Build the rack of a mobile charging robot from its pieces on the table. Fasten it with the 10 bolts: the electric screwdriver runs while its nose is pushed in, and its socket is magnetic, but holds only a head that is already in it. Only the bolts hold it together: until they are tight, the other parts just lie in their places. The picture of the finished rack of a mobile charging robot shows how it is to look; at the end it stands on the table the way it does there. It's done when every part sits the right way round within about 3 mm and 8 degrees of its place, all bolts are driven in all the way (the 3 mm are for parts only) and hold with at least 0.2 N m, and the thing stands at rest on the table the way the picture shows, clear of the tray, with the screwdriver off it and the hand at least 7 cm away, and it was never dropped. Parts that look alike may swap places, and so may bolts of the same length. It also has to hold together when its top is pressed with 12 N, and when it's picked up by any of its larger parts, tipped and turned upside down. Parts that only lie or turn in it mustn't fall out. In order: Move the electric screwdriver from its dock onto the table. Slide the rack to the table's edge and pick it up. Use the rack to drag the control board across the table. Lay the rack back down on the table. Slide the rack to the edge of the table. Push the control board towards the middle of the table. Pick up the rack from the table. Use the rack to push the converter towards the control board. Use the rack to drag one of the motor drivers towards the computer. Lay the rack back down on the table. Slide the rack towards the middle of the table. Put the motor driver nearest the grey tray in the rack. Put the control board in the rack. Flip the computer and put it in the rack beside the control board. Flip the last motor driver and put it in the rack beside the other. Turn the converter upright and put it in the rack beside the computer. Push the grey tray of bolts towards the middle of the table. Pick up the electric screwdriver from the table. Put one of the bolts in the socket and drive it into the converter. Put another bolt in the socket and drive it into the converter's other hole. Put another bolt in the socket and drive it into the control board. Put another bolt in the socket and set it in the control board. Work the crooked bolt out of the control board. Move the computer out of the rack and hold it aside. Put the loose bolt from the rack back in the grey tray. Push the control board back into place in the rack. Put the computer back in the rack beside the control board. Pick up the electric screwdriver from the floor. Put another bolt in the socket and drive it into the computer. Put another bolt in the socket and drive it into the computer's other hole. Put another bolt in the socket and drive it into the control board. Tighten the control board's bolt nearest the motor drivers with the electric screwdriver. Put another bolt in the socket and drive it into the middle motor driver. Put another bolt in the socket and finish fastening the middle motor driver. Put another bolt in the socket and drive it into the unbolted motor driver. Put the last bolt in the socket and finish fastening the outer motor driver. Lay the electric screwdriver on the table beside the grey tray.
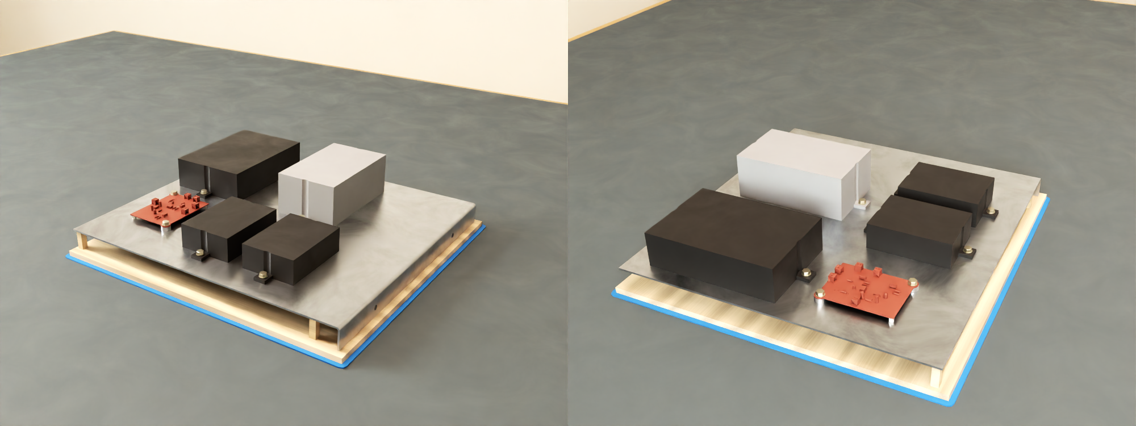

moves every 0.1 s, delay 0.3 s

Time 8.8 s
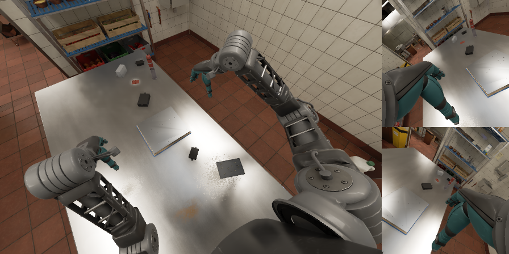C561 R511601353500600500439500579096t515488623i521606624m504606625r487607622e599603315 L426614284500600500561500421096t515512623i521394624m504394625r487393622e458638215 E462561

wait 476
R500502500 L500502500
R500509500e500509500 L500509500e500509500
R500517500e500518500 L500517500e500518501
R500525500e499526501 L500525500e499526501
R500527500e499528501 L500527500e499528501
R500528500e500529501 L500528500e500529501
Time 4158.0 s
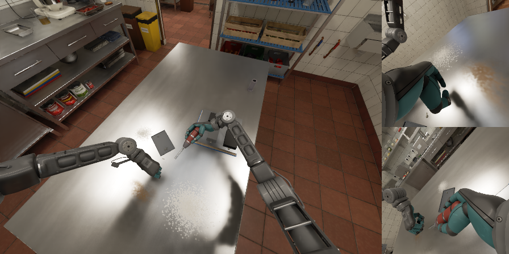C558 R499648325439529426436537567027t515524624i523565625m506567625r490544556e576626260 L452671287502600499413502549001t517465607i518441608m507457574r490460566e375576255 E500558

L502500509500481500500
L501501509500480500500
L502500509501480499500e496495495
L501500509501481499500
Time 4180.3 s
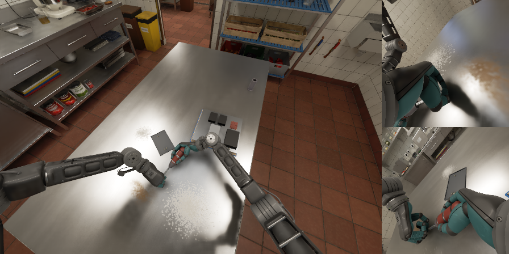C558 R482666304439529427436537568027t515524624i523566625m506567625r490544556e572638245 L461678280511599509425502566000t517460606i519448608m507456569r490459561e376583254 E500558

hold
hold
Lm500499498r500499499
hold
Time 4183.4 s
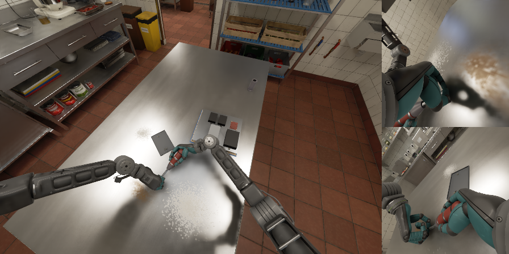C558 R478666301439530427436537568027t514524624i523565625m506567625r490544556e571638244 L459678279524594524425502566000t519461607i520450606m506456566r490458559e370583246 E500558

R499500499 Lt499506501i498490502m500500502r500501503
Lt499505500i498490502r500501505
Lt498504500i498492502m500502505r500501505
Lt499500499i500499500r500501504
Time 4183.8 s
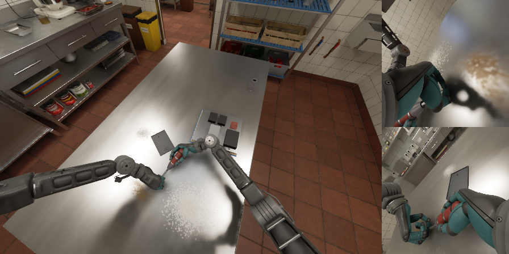C558 R478666302439530426436537568027t514524624i523565625m506567625r490544556e571638244 L460678279524594525425502566000t519463607i520447605m506456566r490458559e370583246 E500558

Li500502500m500500505
Lm500500502
Lt500499500m500500502
Lm500499502
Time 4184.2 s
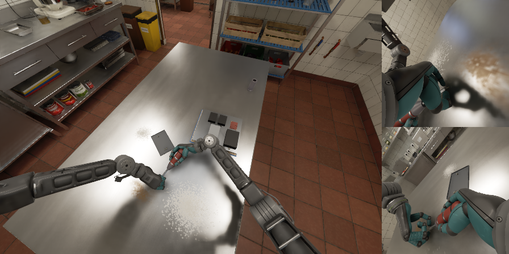C558 R478666301439529426436537567027t515524624i523565625m506567625r490544556e571638244 L460678280524594525425502566006t517468607i518437608m506458570r490459565e370583246 E500558

hold
hold
hold
hold
hold
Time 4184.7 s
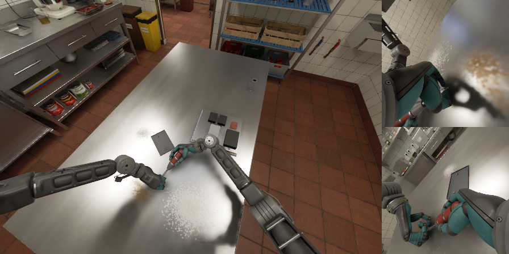C558 R478666302439529426436537567027t515524624i523565625m506567625r490544556e571638244 L460678280524594525425502566004t517467606i518439608m506457574r490460566e370583246 E500558

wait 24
Rt505530490
hold
hold
hold
Rt503530490
hold
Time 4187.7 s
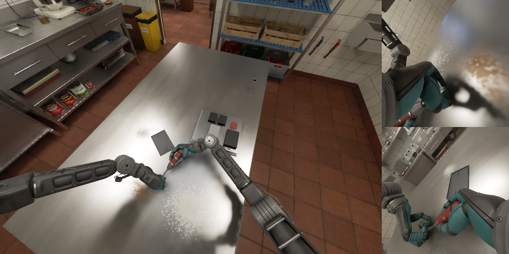C558 R478666302439529426436537567027t515524624i523566625m506567625r490544556e571638244 L460678280524594525425502566004t517467606i518439608m506456574r490460566e370583246 E500558

hold
hold
hold
hold
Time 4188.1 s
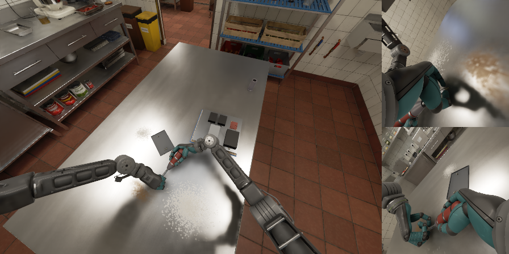C558 R478666302439529426436537567027t515524624i523566625m506567625r490544556e571638244 L460678280524594525425502566004t517467606i518439608m506456574r490460566e370583246 E500558

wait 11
Rt503530490
hold
hold
hold
hold
hold
hold
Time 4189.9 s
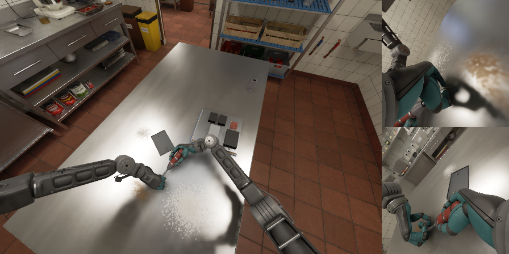C558 R478666302439529426436537567027t515524624i523566625m506567625r490544556e571638244 L460678280524594525425502566004t517467606i518439608m506456574r490460566e370583246 E500558

Rt503530490
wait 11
Rt502530490
hold
hold
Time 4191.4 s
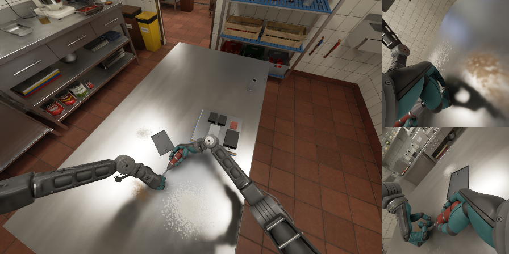C558 R478666302439529426436537567027t515524624i523566625m506567625r490544556e571638244 L460678280524594525425502566004t517467606i518439608m506456574r490460566e370583246 E500558

Ri499486496
Rt503530490
hold
hold
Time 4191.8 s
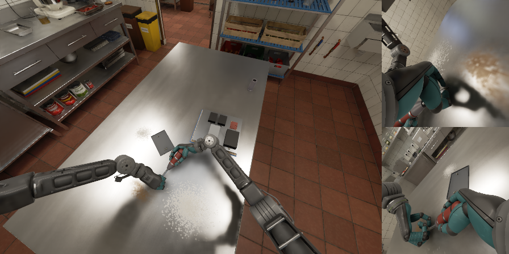C558 R478666302439529426436537567027t514524624i523565625m506567625r490544556e571638244 L460678280524594525425502566004t517467606i518439608m506456574r490460566e370583246 E500558

Rt504530490
hold
hold
hold
hold
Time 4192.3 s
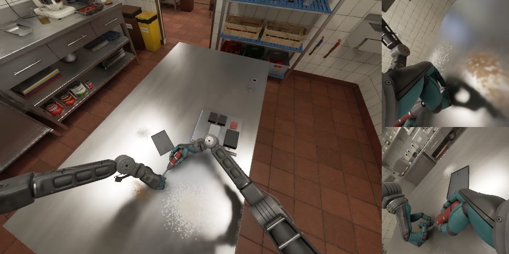C558 R478666302439529426436537567027t514524624i524565625m506567625r490544556e571638244 L460678280524594525425502566004t517467606i518439608m506456574r490460566e370583246 E500558

hold
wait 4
Ri498486495
hold
Rt504530490
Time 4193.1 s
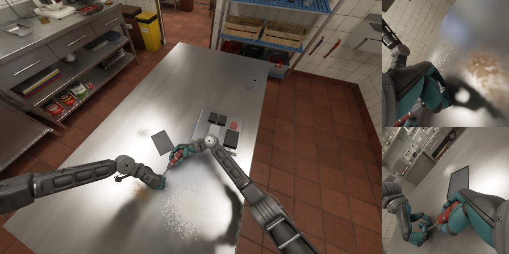C558 R478666302439529426436537567027t514524624i524565625m506567625r490544556e571638244 L460678280524594525425502566004t517467606i518439608m506456574r490460566e370583246 E500558

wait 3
Rt505530490
hold
hold
Ri497486495
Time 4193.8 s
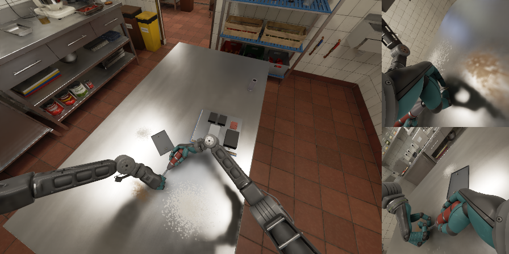C558 R478666302439529426436537567027t515524624i524565625m506567625r490544556e571638244 L460678280524594525425502566004t517467606i518439608m506456574r490460566e370583246 E500558

hold
hold
hold
hold
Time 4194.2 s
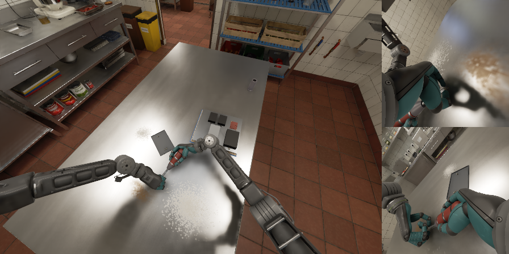C558 R478666302439529426436537567027t515524624i524565625m506567625r490544556e571638244 L460678280524594525425502566004t517467606i518439608m506456574r490460566e370583246 E500558

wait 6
Rt503530489
hold
hold
hold
hold
hold
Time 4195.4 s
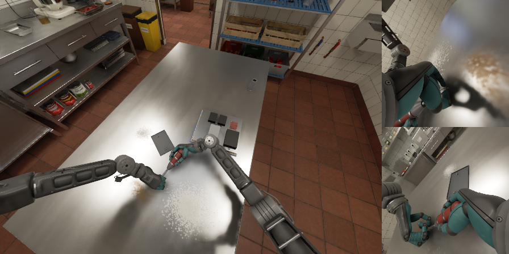C558 R478666302439529426436537567027t515524624i523565625m506567625r490544556e571638244 L460678280524594525425502566004t517467606i518439608m506456574r490460566e370583246 E500558

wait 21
R501498502
R506492507 Lt500498499i500503499m500500499r500500499
R511485513501500499500 Lt501495498i501505498m500500497r500500497
R515477516502501498500e515491512 Lt501494497i501506497
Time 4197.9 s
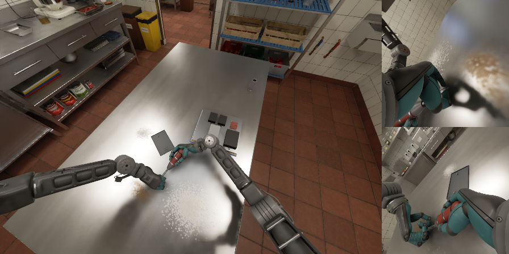C558 R478666302439529426436537567027t515524624i523565625m506567625r490544556e571638244 L460678280524594525425502566004t517467606i518439608m506456574r490460566e370583246 E500558

R517471516504501496500 L500496501m500500497r500500497
R521467517507502492500 L500485501t499503502i499497502m500500499r500500499
R526466519509502490500 L500477502500498500500i499496503m500500502r500500504
R531471524511503488500 L500480505499492500500r500500504
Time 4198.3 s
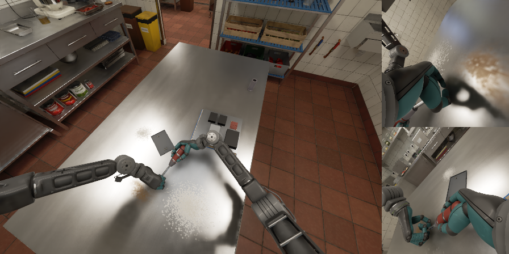C558 R481661306439531427437537568027t515524624i523565625m506567625r490544556e574636247 L460678280524594525425502566000t518462605i519443606m506457572r490460563e370583246 E500558

R535476526512503487500 L501488507498487500500
R537478527512503486500 L501495508498483500500m500500502e497493496
R536478526512504486500 L501498508498481501500
R534476526512504486500 L500499508498480501500
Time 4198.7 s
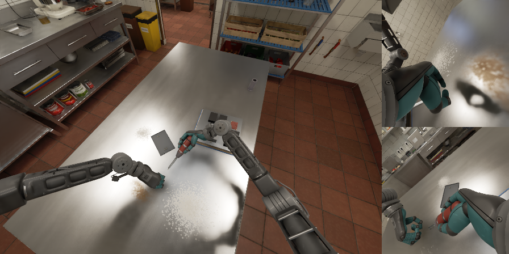C558 R492648314442547434444536575027t515524624i523565625m506567625r490544556e583630252 L460671281523594525422502562001t517465606i518441608m507457572r490460565e368580244 E500558

R533476525512503486500 L500500508498481500500
R532475525512503486500 L500500509499481500500
R531477525512503486500 L501500510499481501500
R529478525512503486500 L501499510498480501500
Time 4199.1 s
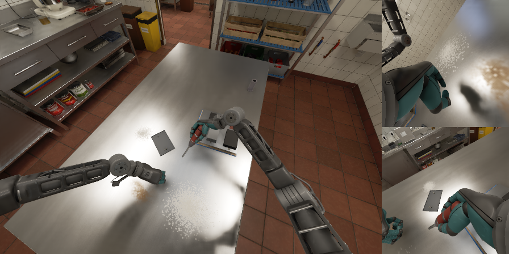C558 R507641325451569447455532583027t515524624i523565625m506567625r490544556e591623257 L460670284515595527408503540002t517466607i518441608m507457574r490460566e367579242 E500558

R528480525512503486500 L501500510498480500500
R528481524513504486500 L500500509498480500500
R528484523513504486500 L501500508498481500500
R528488523512504486500 L500500509498480500500
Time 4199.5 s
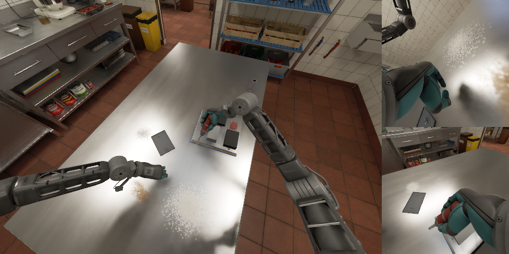C558 R520632336464585462465526590027t515524624i523565625m506567625r490544556e596614262 L460670288506596528401502514002t517466607i518441608m507457574r490460566e367577242 E500558

R527491523512503486500 L500500509498480500500
R526495522512503487500 L500500510498480499500
R524501520511503488500 L500500509498480499500
R521507518508502491500t502530490 L500500509498480499500
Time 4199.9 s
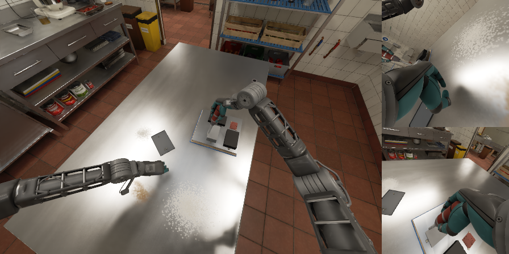C558 R532627346481596480474515595027t515524624i523565625m506567625r490544556e600608265 L460670291499597526401502486002t517466607i518441608m507457574r490460566e367580241 E500558

R517513515505501495500 L500499509499481499500e502509501
R514515513502501498500e504501498 L500500510499481499500
R510514509501501499500 L501500509498480499500
R506506505501500499500 L501500508498480499500
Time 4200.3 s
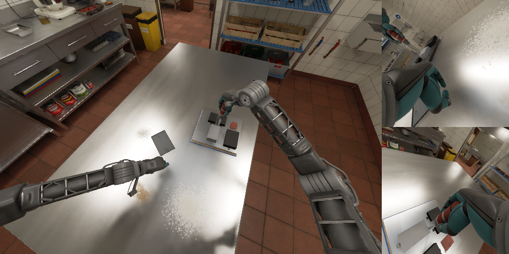C558 R543627355496600494479505598027t516524624i523566625m506567625r490544556e602605265 L459670295493597521409502459002t517466607i518441608m507457574r490460566e367585239 E500558

L501500509498481499500
L500500509499481499500
L500500510499481499500
L501500509499480498500
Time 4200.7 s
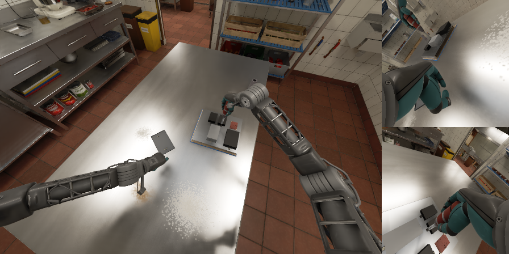C558 R547632359499600497480503598027t515524624i523565625m506567625r490544556e603605264 L459670298489598516424502435002t517466607i518441608m507457574r490460566e369589241 E500558

L501500509499480498500
L500500509500481498500
L500500509500481498500
L501500509500481498500e510509510
